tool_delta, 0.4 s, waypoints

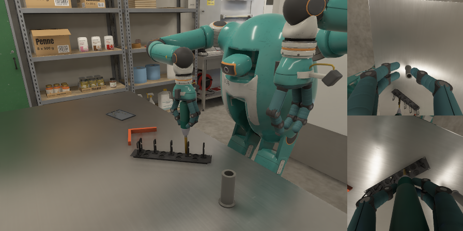R 35 359 858, 2 100 -5, 78 -5 -62, 26, tips 0 -22 145, 12 21 146, -12 21 146. L 236 219 494, 0 100 0, -85 0 -52, 22, tips 0 20 145, 12 -19 147, -12 -18 146. Base. Camera 1259, -1 36 93, 100 2 0

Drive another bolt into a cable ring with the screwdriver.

R495488496492504501485t500527488i500479492m500479492 L500500499500500500501t500499500i500500500m500500500 B500500500
